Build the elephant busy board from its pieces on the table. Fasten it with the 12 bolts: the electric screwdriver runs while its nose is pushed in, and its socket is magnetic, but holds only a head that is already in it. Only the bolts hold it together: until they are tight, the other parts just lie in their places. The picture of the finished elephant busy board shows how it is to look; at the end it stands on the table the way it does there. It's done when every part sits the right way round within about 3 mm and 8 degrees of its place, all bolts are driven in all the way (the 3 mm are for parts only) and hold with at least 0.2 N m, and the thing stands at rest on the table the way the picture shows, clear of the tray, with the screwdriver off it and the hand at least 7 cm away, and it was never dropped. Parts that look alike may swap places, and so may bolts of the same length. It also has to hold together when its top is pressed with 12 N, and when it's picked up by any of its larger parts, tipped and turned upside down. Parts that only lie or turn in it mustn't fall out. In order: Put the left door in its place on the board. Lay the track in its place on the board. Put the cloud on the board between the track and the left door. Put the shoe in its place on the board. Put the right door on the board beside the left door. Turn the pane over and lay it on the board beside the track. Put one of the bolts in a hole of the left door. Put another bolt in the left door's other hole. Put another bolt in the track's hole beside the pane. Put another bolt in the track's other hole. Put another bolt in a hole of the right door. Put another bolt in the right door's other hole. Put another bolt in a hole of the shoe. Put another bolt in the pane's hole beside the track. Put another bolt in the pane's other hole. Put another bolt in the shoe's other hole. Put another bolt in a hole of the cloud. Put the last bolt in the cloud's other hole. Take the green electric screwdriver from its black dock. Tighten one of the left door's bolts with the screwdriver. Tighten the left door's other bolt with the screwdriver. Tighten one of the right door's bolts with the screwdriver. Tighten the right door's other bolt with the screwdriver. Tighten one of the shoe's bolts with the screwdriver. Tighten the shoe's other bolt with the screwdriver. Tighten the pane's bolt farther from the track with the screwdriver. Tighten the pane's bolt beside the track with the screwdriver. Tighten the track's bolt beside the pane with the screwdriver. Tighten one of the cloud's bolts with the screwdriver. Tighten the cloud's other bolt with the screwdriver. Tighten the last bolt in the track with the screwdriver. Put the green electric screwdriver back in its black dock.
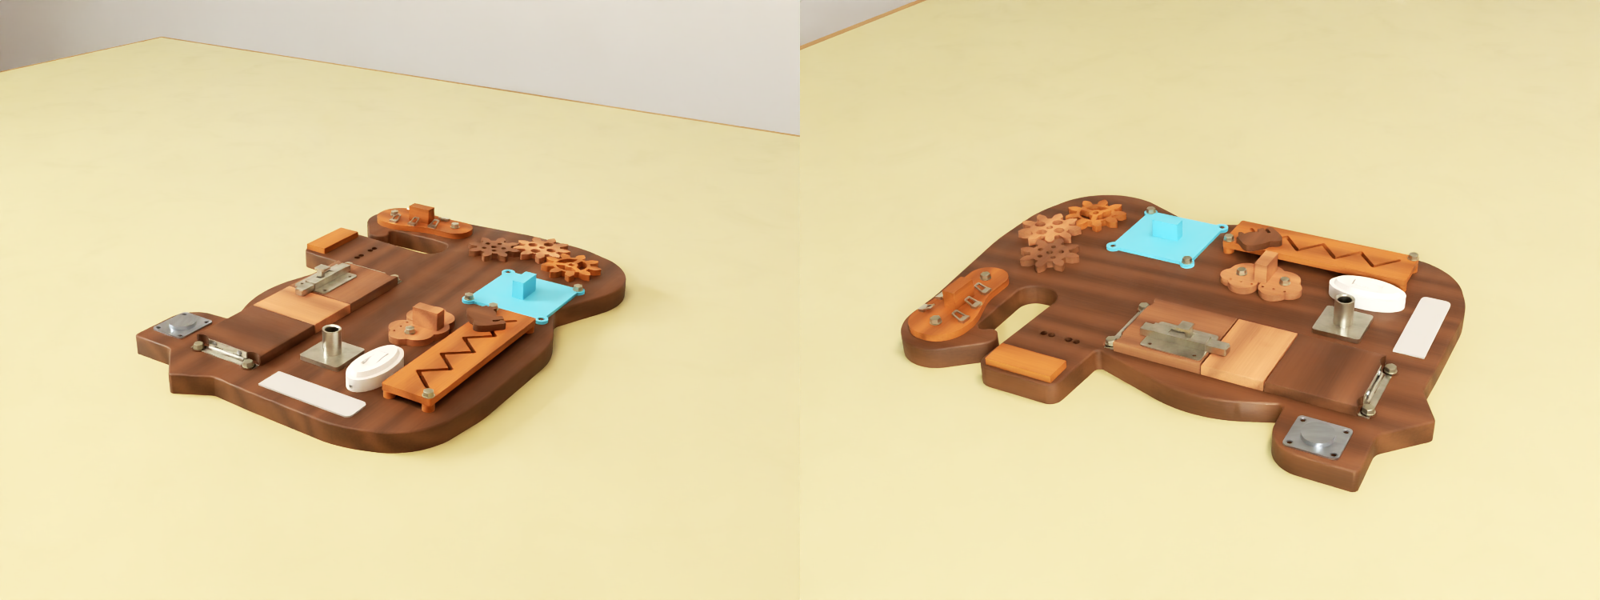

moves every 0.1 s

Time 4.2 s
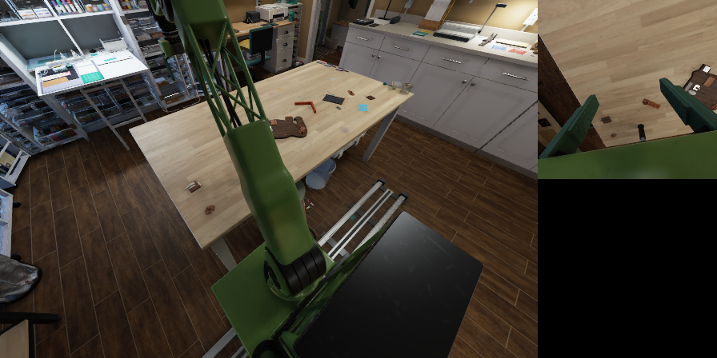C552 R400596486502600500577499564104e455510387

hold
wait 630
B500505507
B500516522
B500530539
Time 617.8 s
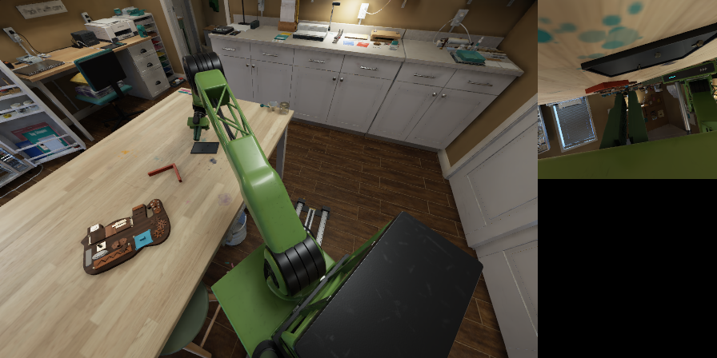C552 R398668447496543410600499495006e442567425

R487492478516508499500
R486496477517509499500
R487496478518510498500
R487496478518510497500
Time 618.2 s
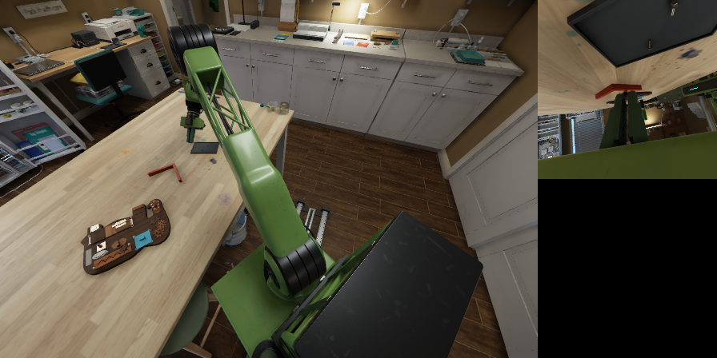C552 R392665438486563424598500482006e442546412

R488495477517510497500
R488496477517509496500
R488495477517509495500
R488495478517509495500
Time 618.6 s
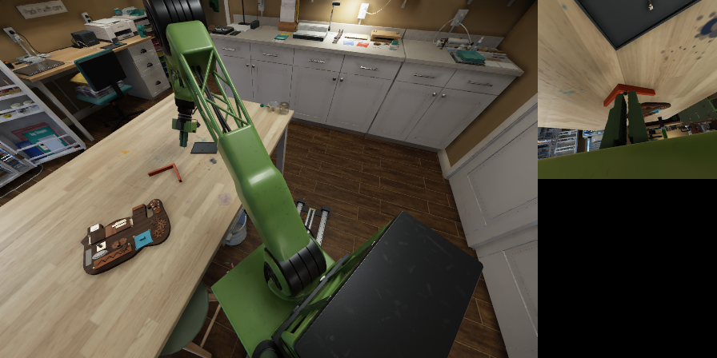C552 R387664428481581444595500468006e441528397

R487495478517509495500
R487495477516509494500
R488495477516509493500
R489495478516509493500
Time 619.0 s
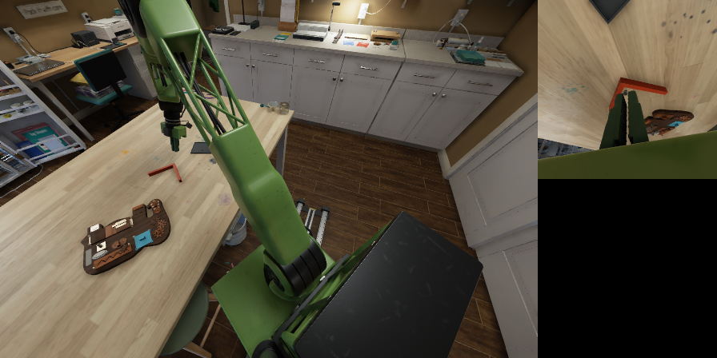C552 R382662419482592465590501457006e438515380

R488495477515509492500
R488494477515509492500
R489495477515509492500
R490495478514509491500
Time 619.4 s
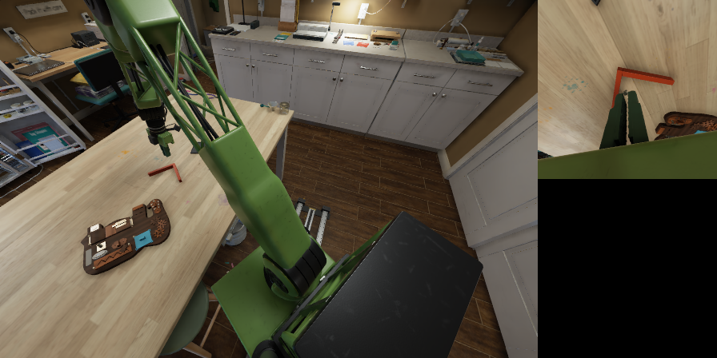C552 R376660408491599491583502444006e433507364

R490495479513508491500
R491495479512508491500
R492495480512508491500
R492496484510507492500
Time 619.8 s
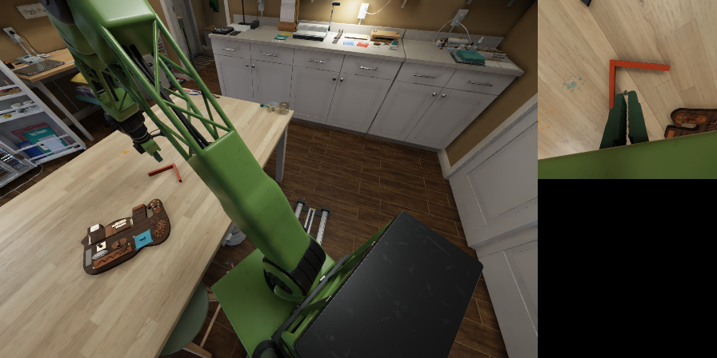C552 R372658399504599509576503435006e426504351

R494496488507505494500
R497498494504503496500
hold
R500500500
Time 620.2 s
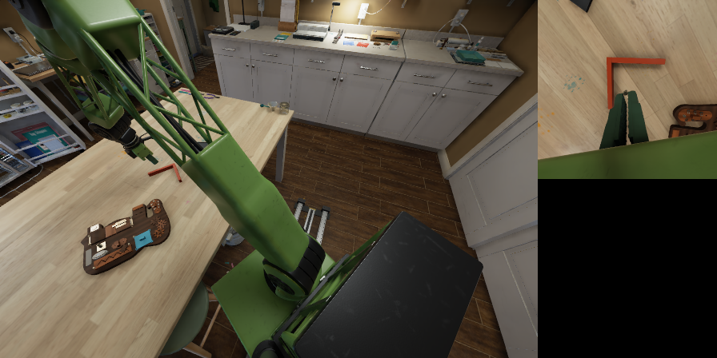C552 R370657396511598516573503432006e422504346

hold
hold
B500498503
B503494509
